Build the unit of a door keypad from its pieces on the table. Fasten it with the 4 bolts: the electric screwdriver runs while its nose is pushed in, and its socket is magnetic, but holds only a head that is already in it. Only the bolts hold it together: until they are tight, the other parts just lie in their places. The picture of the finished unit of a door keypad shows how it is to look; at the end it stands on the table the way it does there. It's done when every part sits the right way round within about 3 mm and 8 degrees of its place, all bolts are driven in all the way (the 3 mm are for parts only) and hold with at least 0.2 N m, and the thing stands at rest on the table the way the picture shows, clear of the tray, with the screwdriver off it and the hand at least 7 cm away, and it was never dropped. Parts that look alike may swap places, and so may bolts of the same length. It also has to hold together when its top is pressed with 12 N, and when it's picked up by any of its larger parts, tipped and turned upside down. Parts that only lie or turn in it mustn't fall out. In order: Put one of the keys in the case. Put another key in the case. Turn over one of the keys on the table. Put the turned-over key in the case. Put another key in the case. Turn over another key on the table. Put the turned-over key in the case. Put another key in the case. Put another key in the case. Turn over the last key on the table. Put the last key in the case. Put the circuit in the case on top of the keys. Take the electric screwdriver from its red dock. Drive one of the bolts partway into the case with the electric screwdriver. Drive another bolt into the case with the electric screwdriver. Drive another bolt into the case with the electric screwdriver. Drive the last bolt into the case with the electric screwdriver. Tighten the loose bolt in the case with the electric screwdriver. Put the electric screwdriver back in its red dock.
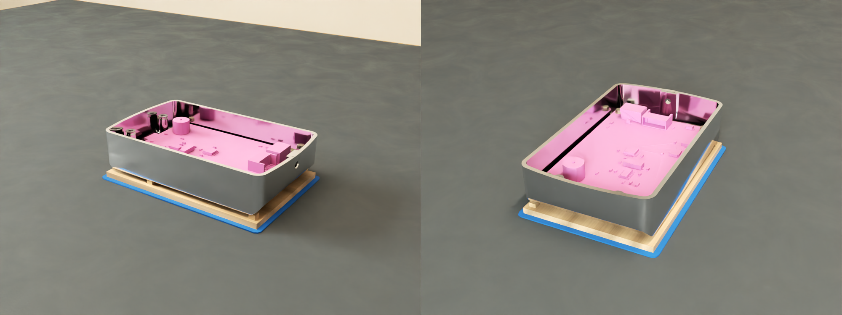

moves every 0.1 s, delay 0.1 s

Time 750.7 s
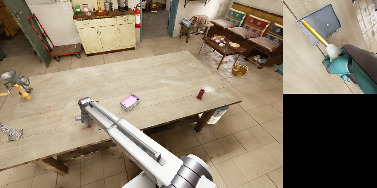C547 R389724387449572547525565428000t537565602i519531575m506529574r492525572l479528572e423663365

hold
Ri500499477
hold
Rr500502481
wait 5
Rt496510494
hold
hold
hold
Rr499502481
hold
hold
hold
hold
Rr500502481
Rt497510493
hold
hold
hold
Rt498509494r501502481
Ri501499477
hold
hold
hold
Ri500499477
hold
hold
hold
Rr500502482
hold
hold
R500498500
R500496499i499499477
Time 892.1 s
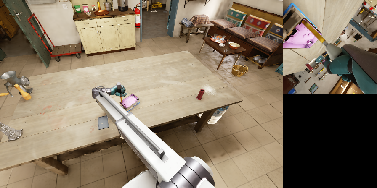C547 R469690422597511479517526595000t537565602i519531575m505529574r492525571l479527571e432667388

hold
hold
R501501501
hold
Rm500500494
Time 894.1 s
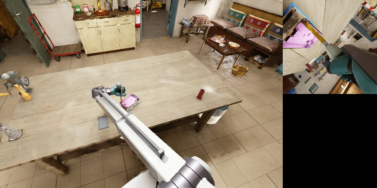C547 R469690422597511479517526595000t537565602i519531575m506529574r492525571l479527571e432667388

R501501501t498508495
R501501501i501500480
R501501501m499500494
hold
Rr499502481
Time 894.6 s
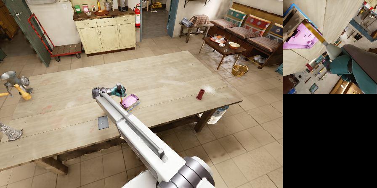C547 R469691422597511479517526595000t537565602i519531575m505529574r492525571l479527571e432668388

hold
Rm500500494
Ri500500480
hold
R501500500
R501502500t497508495m501500494
R501503501500500500500r500502481
R501502501
R501503501500500499500
hold
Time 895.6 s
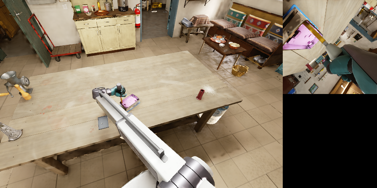C547 R469692423597511479517526595000t537565602i519531575m506529574r492525571l479527571e432669388

hold
Ri500500480
hold
R501502501
hold
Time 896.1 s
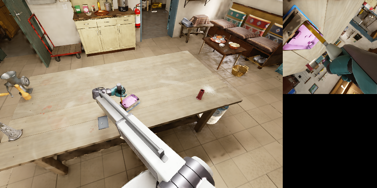C547 R469692423597511479517526595000t537565602i519531575m506529574r492525571l479527571e432669388

Rt496508495m500500494
R501502501
Rr501502482
R501503501
hold
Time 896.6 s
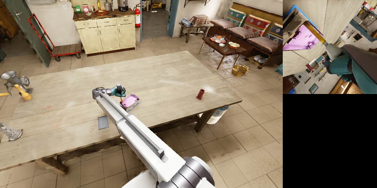C547 R469692423597511479517526595000t536565602i519531575m506529574r492525571l479527571e432669388

hold
hold
hold
hold
Rr500502481
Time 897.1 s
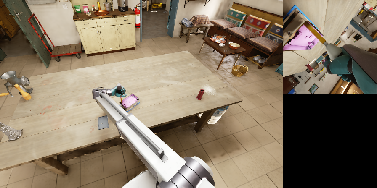C547 R469692423597511479517526595000t536565602i519531575m506529574r492525571l479527571e432669388

hold
hold
R501503501
hold
R501502501t498508495
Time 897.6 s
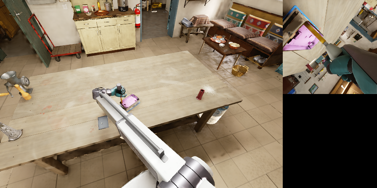C547 R469692423597511479517526595000t536565602i519531575m506529574r492525571l479527571e432669388

hold
hold
hold
R501503501
Rm499501494
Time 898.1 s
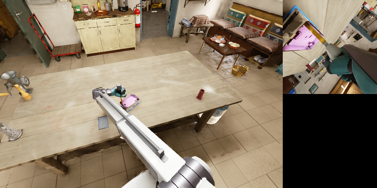C547 R469692423597511479517526595000t537565601i519531575m506529574r492525571l479527571e432669388

R501502501t497509495r499502482
hold
Rm500500494
hold
R501503501
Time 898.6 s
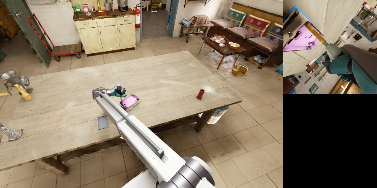C547 R469693423597511479517526595000t537565602i519531575m505529574r491525571l479527571e432669388

hold
R501502501m501500494r500502482
hold
hold
R501503501
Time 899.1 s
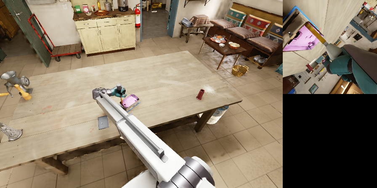C547 R469693423597511479517526595000t537565602i519531575m506529574r491525571l479527571e432670388

hold
Rr501502481
R501502500
hold
hold
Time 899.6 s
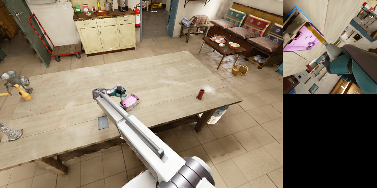C547 R469693423597511480517526595000t537565602i519531575m506529574r492525571l479527571e432670388

hold
R501503501
hold
Rm500499494r500502481
hold
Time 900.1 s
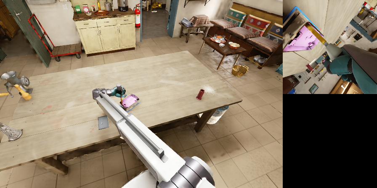C547 R469693423597511479517526595000t537565602i519531575m506529574r492525571l479527571e432670388

hold
hold
hold
hold
hold
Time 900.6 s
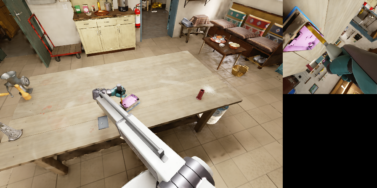C547 R469693423597511479517526595000t537565602i519531575m506529574r492525571l479527571e432670388

hold
hold
hold
hold
R501501501
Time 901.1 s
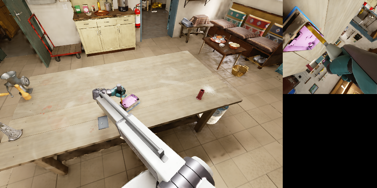C547 R469693423597511479517526595000t537565602i519531575m506529574r492525571l479527571e432670388

R501500501
R501499501
R501498501500500500500l504501475
R501497500
R501497500
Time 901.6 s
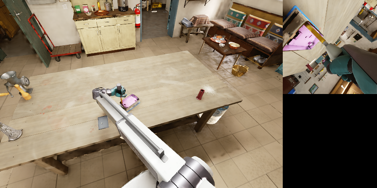C547 R469692422597512480517526595000t537565602i519531575m506529574r492525571l480527571e432669388

R501496500m500500494r499502481
R501495500
R501493500l503500475
R501493501r500502481
R500491501
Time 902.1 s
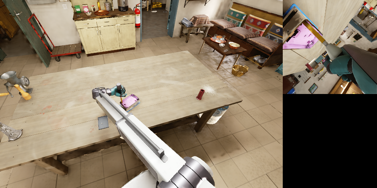C547 R469691422597511479517526595000t537565602i519531575m506529574r491525571l480527571e432668388

R501489501
R501487500
R500487500
R495488500t497508495
R491490500
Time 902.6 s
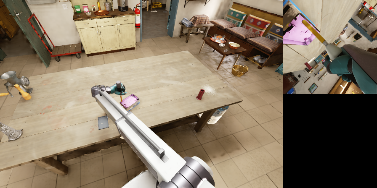C547 R469685422597511479517526595000t537565602i519531575m506529574r492525571l479527571e432663388

R489494501
R489497501
R493499501
hold
hold
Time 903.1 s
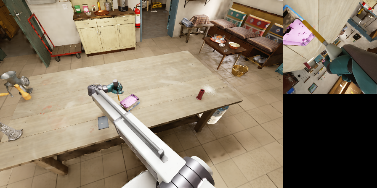C547 R463682422597511479517526595000t537565602i519531575m506529574r492525571l479527571e427661388

R501499500
Rl503500475
hold
hold
hold
hold
hold
hold
hold
hold
hold
hold
hold
Rr501502481
Rl503501475
hold
Rr500502481
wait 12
Rr499502481
hold
hold
R502500498500501503500
R503501495501501505500r500502481
R504504489503502509500i499500479
R505508483504504513500m500501494
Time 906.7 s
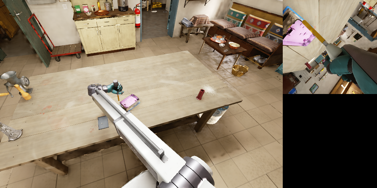C547 R464683421597513479517526595000t537565602i519531575m506529574r491525571l479527571e428660387

R506511477504506516500
R507512474504506517500
R506513473504507518500i500500479
R505514473504508518500
R504515473504509517500
